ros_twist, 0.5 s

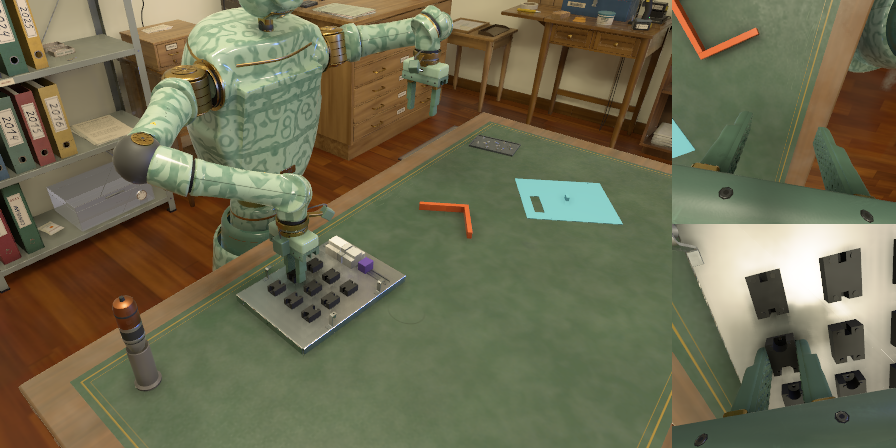R 475 -278 32, 0 -1 -100, 100 -6 0, 24. L 429 249 250, 0 0 -100, -100 0 0, 60. Base. Camera 1140 -871 775, -56 61 -57, 74 67 -1

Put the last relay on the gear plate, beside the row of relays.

right_twist: {linear: {x: 0.000, y: 0.001, z: -0.002}, angular: {x: 0.01, y: 0.01, z: 0.00}}
right_gripper: {position: 0.036}
left_twist: {linear: {x: 0.002, y: 0.015, z: -0.005}, angular: {x: 0.00, y: 0.00, z: 0.06}}
left_gripper: {position: 0.065}
cmd_vel: {linear: {x: 0.000, y: 0.000}, angular: {z: 0.000}}
